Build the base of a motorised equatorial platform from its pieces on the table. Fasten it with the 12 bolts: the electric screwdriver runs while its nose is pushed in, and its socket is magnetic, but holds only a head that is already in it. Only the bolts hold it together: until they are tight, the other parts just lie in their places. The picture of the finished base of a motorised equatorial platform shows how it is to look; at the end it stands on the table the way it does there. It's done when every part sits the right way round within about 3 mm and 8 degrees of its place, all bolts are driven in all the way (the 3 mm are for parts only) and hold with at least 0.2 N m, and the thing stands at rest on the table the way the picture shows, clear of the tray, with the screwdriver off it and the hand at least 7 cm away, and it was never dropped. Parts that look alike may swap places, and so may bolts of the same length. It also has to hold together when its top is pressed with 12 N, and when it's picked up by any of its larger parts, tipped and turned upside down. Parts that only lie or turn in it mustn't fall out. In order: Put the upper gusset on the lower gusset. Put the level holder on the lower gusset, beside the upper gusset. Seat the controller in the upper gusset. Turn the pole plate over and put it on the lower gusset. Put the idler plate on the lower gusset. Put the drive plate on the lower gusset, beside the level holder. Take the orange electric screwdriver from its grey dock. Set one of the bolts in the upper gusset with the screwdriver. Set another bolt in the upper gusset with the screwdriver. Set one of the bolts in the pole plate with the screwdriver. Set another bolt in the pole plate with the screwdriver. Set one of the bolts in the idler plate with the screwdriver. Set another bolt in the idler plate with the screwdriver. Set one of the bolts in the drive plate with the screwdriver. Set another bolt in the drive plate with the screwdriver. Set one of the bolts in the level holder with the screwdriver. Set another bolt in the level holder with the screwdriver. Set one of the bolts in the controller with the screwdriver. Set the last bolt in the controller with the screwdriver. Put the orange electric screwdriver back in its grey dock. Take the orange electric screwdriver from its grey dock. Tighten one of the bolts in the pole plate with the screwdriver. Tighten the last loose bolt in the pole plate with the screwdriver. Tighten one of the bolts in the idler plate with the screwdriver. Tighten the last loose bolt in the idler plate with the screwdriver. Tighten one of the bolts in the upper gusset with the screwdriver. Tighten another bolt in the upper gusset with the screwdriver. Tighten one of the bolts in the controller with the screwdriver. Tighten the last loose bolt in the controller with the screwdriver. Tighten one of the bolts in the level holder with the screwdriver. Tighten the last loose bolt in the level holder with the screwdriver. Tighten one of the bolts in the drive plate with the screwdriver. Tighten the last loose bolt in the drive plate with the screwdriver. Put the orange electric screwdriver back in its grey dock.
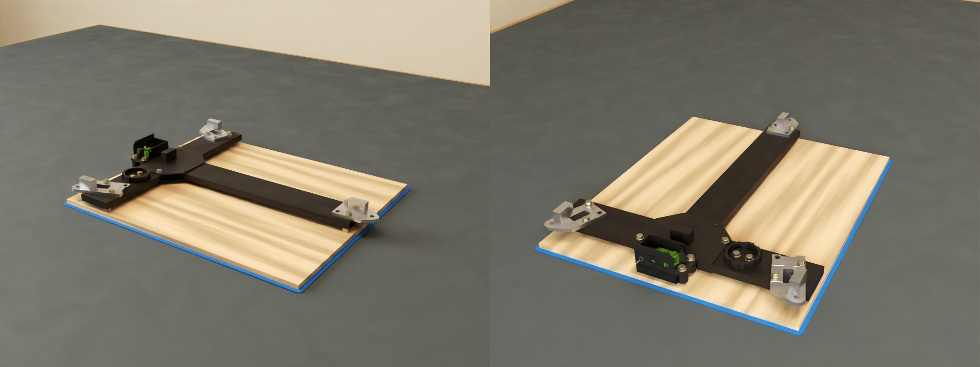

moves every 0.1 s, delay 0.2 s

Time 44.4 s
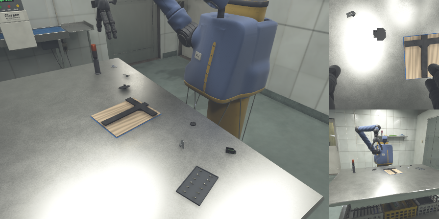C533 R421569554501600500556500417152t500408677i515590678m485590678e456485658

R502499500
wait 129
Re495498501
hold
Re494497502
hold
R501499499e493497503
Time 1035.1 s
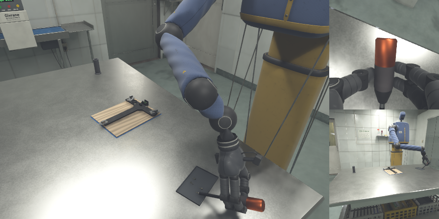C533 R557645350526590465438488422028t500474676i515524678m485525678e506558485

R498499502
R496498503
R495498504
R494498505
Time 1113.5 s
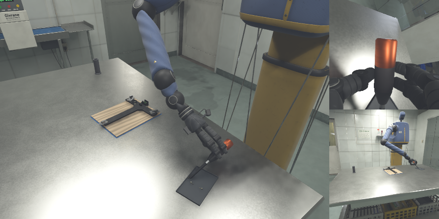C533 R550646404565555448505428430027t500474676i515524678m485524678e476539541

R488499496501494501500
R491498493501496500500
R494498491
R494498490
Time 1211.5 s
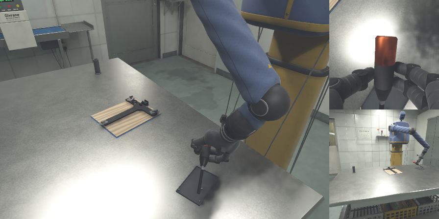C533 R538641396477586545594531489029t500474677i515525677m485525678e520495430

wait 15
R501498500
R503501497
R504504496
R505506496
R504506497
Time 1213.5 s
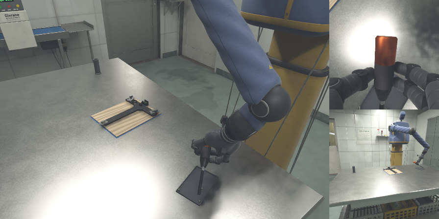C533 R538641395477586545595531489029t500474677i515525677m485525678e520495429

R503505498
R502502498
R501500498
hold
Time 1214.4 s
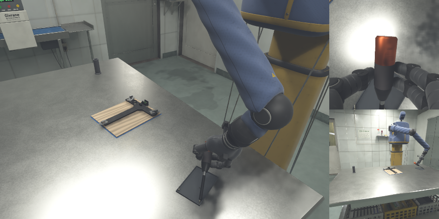C533 R539645393477586545594531489029t500474677i515525677m485525678e524499428

R501498500
hold
R500499499
hold
R500498499
R500499499
R501498501
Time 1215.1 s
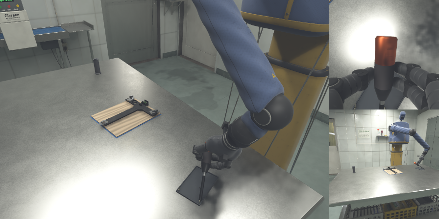C533 R539645393477586545595531489029t500474677i515525677m485525678e524499428

hold
hold
hold
hold
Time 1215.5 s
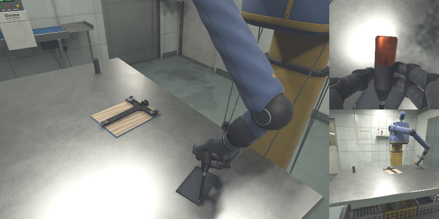C533 R539645393477586545595531489029t500474677i515525677m485525678e524499428

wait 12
R501497500498503497500
R501497500496506493500
R499498501495507489500
R499498502495507486500
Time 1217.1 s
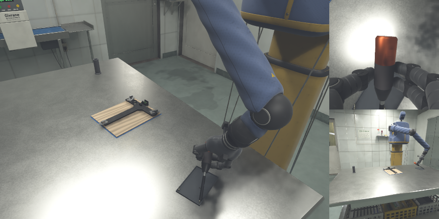C533 R539645393479587545595529487029t500474677i515525677m485525678e522499429

R498498501495508484500
R498498501495508484500
R498498501495508484500
R499498501495508484500
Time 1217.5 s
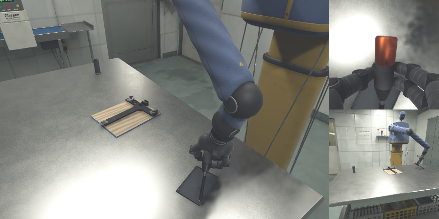C533 R539645393501592540596510475029t500474677i515525677m485525678e508499439

R499498501495508484500
R498499501495507484500
R498499501495507484500
R498499501495508484500
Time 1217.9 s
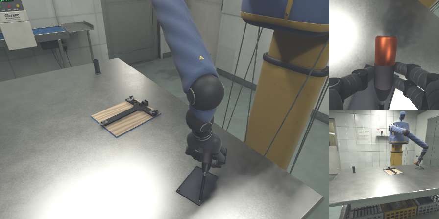C533 R539645393529591530592483464029t500474677i515525677m485525678e493504457

R499499502495508484500
R499499501495508484500
R499500501495508484500i500486495e491519525
R499500501495508484500
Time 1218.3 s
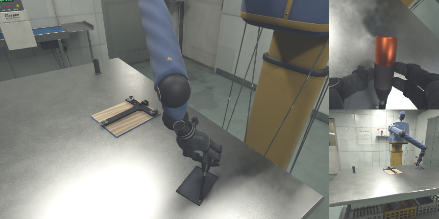C533 R538645393552583519580459456029t500474677i515525677m485525678e486512470

R499500501495508484500
R499500502495508485500
R500500501495508485500
R500500501495508485500
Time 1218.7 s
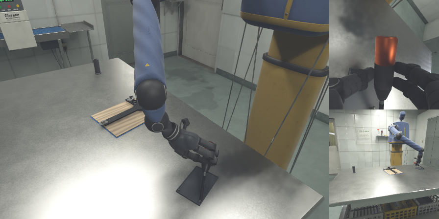C533 R538645393570571508565442452029t500474677i515525677m485525678e484518478

R500500501496507486500t500522491
R500500502497505490500
R501499500499501497500i500486496
R502498499501497505500
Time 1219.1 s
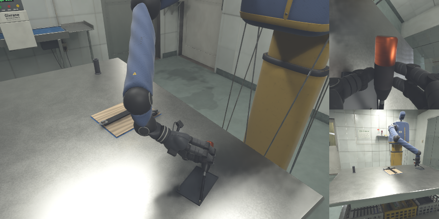C533 R537645393585553495544425450029t500474677i515525677m485525678e484529488

R502496498503495510500
R503497499504494513500
R502497499504494514500
R502497499504494513500
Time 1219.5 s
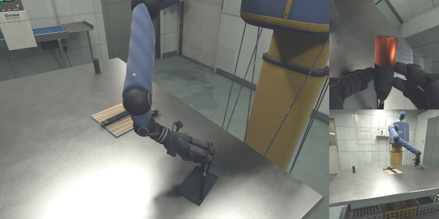C533 R538645393582558498549428451029t500474677i515525677m485525678e484526485

R502496499504494512500
R503497499503495510500
R501496500502497506500i500485495
R502495501m500483494
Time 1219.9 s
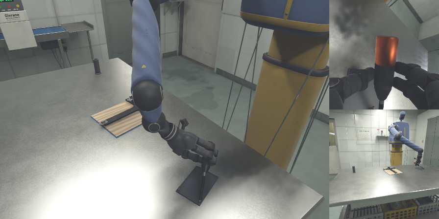C533 R538645393569572509566442452029t500474677i515525677m485525678e484518478

R501493504
R500491507
R497491509
R495494511e494494506
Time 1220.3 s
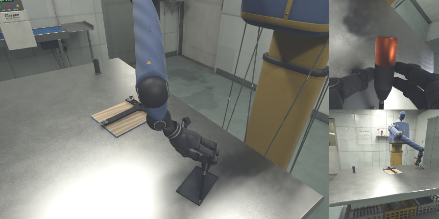C533 R538644394565575512570447453029t500474677i515525677m485525678e483516477

R495496509
R498497506
R500498503
hold
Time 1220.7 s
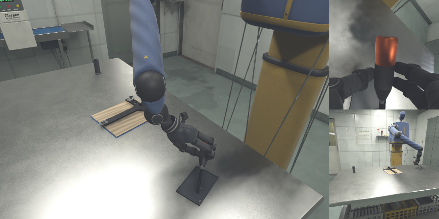C533 R536641398565575511570447453029t500474677i515525677m485525678e480513481

hold
hold
Rt500521492
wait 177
R502496500500500501500
R502495500500499502500
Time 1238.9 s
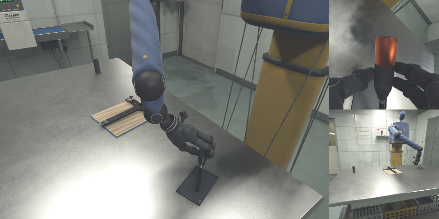C533 R536641399565575512570446453029t500474677i515525677m485525678e480513482

R503494499501499505500
R505494498501498507500
R506495497502497510500
R507496497503497512500
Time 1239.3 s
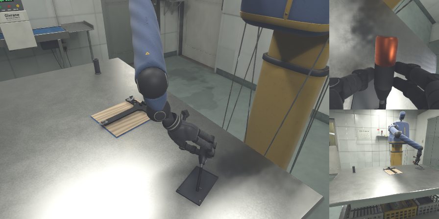C533 R536640399561578513573450453029t500474677i515525677m485525678e479512481

R507497496503496514500
R507499496503495515500
R507498496504495514500
R507498497504496514500
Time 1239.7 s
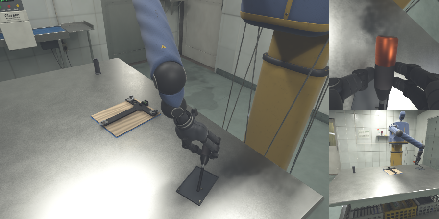C533 R538640397545587519583467456029t500474677i515525677m485525678e481507474

R507498496504496514500
R506498495505496513500
R505498496505496511500
R505498497503497508500
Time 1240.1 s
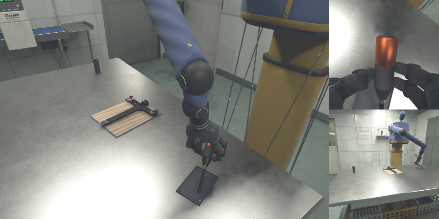C533 R540640396523593528591489460029t500474677i515525677m485525678e490501459

R504498499502498506500
R502498500502499504500
hold
hold
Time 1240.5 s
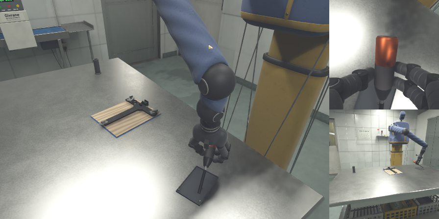C533 R541640395513594532593499463028t500474677i515525677m485525678e496500452

Rm500482494
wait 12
Rt500520493
hold
hold
R502499499
R504501497e505501495
R505504496
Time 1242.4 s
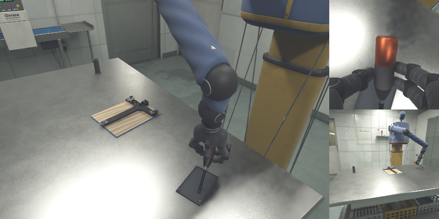C533 R541640395513594532593500463029t500474677i515525677m485525678e496500452

R504506495
R504506496
R504504498
R502502499
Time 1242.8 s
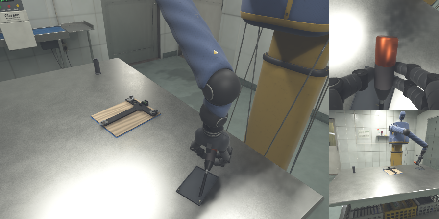C533 R542643393513594532593500463029t500474677i515525677m485525678e499501449

hold
hold
R501498499
hold
R501498500
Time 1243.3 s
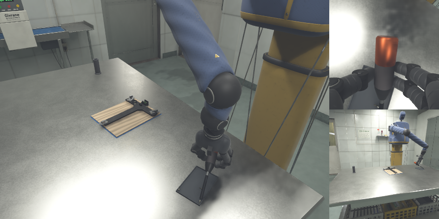C533 R543644393513594532593500463029t500474677i515525677m485525678e499502449

hold
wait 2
R500498499
hold
R500498498
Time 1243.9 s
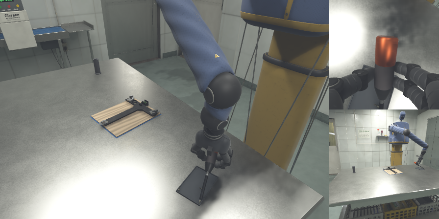C533 R542644393513594532593500463029t500474677i515525677m485525678e499502449

R500499498
R501500498
R501501498
hold
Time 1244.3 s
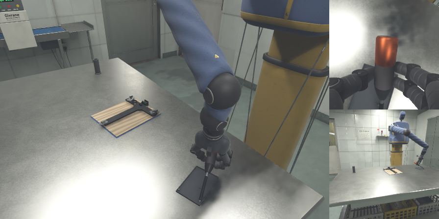C533 R542645392513594532593500463029t500474677i515525677m485525678e500503448

R501497500
hold
hold
hold
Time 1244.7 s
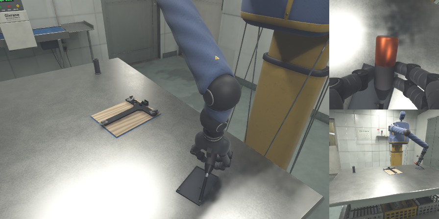C533 R542645392513594532593500463029t500474677i515525677m485525678e500503448

hold
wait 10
R498499501500497500500
R493501504499492500500
R492501504497492498500
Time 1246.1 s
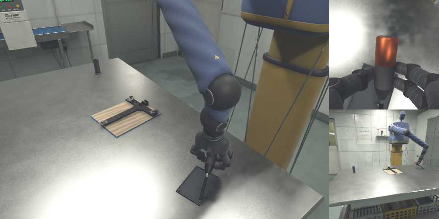C533 R542645392513594532593500463029t500474677i515525677m485525678e500503448

R495500502497498495500
R498499500497504490500
R499499500496506486500
R498499500495507485500
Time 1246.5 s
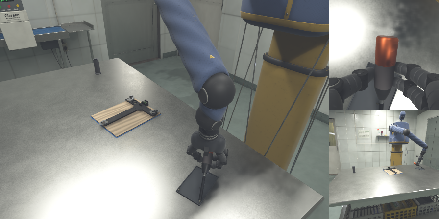C533 R539646393516594530595494470029t500474677i515525677m485525678e495503453

R498499500495508485500
R499499501495508484500
R499499500495508484500
R499500501495508484500
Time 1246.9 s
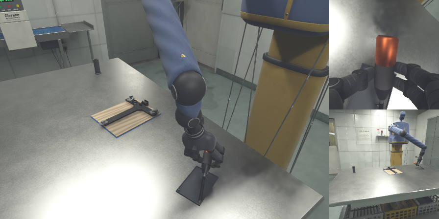C533 R538646393539590521587471461029t500474677i515525677m485525678e487509467

R499500501495508484500
R499499501495508483500
R500499501495508483500i500485495
R500500501495508484500
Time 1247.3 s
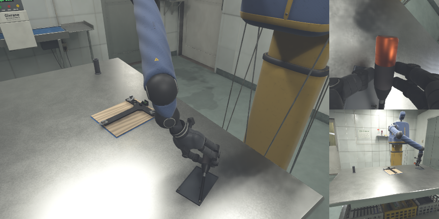C533 R538646393558581511575452455029t500474677i515525677m485525678e483515477

R500500501495508484500t500521492
R499500501495508484500m500483494
R500501501495508484500
R500501501495508484500
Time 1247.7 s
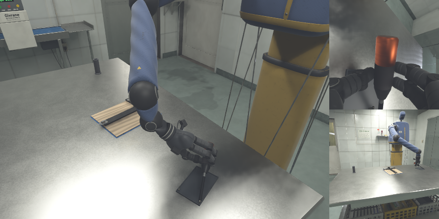C533 R538646393577564497555432452028t500473677i515525677m485524678e482525488

R501501501495508485500
R500501501495507486500
R500501501496506488500
hold
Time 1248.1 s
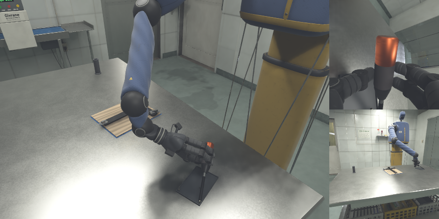C533 R538646394589541482529417453028t500473677i515524677m485524678e485538497

R502498499501499502500
R502496498502496508500
R502496498503495512500e492479488
R501496498504494514500
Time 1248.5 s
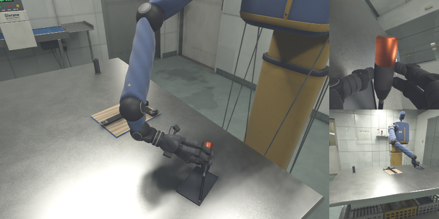C533 R538646394591535479522415453028t500473677i515524677m485524678e486540498

R501496498504493514500
R502497498504493513500
R502497498504494511500
R501497498502496508500
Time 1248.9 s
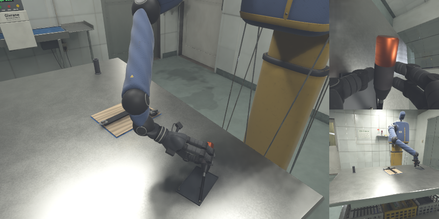C533 R538646393584554490543424452028t500473677i515524677m485524678e482529492

R501496500
R501495502
R500493505501500501500
R498492508
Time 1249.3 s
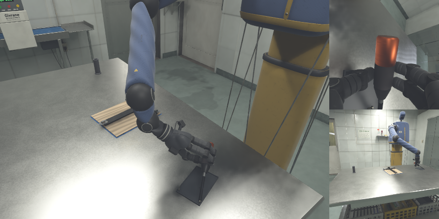C533 R538646393579561495552429452028t500473677i515524677m485524678e482526490

R496493512
R495495512
R497496508
R499497504
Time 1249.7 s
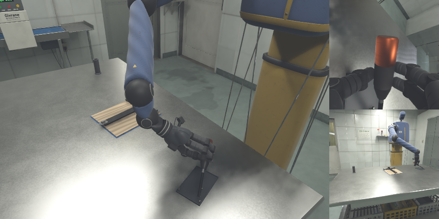C533 R536643397578562495552430451028t500473677i515524677m485524678e478525495

hold
hold
hold
hold
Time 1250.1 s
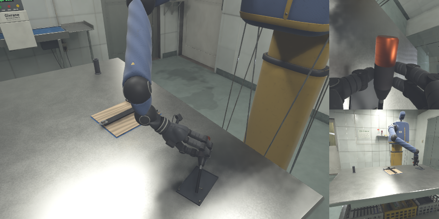C533 R535643399578562495552430451028t500473677i515524677m485524678e478524496

hold
Rm500484494
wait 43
Rm500484495
hold
hold
Rt500522492
hold
hold
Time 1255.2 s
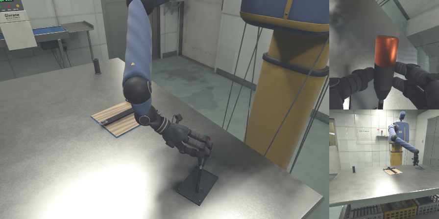C533 R535643399578562495552430451028t500474677i515524677m485524678e478524496

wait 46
R501496500
R501493500
R500489501499500502500
R500487503499499503500
R498489505498499506500
R498492506498499509500
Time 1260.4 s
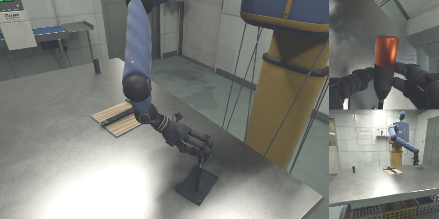C533 R535641399578563495553430452028t500474677i515524677m485524678e477523498

R496497510497498512500
R495502512496497514500e490486512
R494505513496497516500
R493505512496498516500
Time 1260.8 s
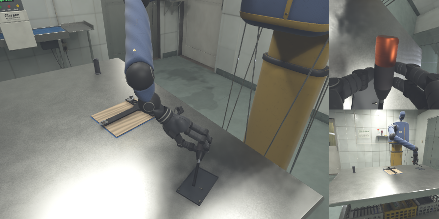C533 R533639403567574494565438456028t500474677i515524677m485524678e471517505

R493506512497498516500
R493507513497497517500
R493506512497496517500
R493506512498497517500e497490499
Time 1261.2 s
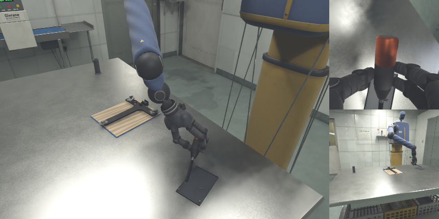C533 R529643409548588492580453462028t500474677i515524677m485524678e468512509

R493507511498497517500
R493508512498497516500
R493507512499497516500
R493507511499496516500
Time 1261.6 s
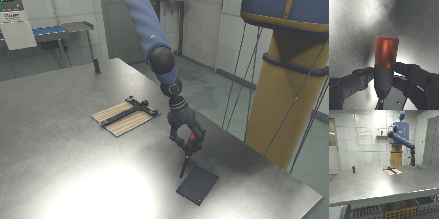C533 R525647414525596490591474468028t500474677i515524677m485525678e467509509

R494508509499496515500e502498489
R495510508499498512500
R497510506500499508500
R499509504500499505500
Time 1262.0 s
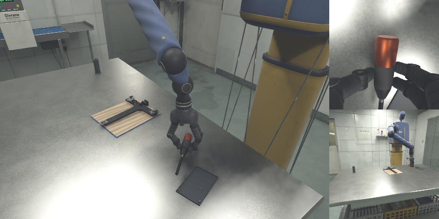C533 R521651418505599489596492472028t500474677i515524677m485525678e468508506

R500507502500499503500
R501504500
R501501499
hold
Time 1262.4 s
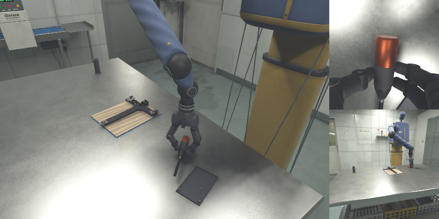C533 R519656420497599489596500474028t500474677i515524677m485525678e469511505

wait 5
R502499500
R502500500
R501501500
R501501500
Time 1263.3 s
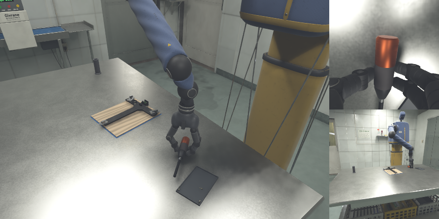C533 R519657420497599489597500474028t500474677i515524677m485525678e469511504

R501501501
R501500500
R501500500
R501500500
